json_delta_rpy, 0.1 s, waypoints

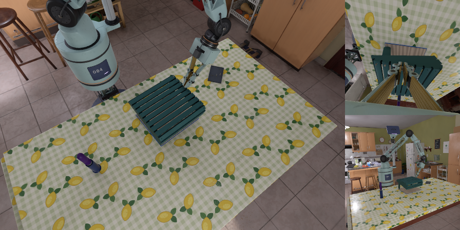R 555 356 200, 2 -48 -88, 100 5 0, 6. Base. Camera 1074 -115 1050, -40 29 -87, 58 82 0

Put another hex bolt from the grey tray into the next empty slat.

{"arm": {"position": {"x": 0.0, "y": 2.1, "z": -1.5}, "rotation": {"roll": -2.4, "pitch": -0.1, "yaw": 0.3}}, "base": {"forward": 0.0, "left": -0.3, "turn_left": 0.0}}
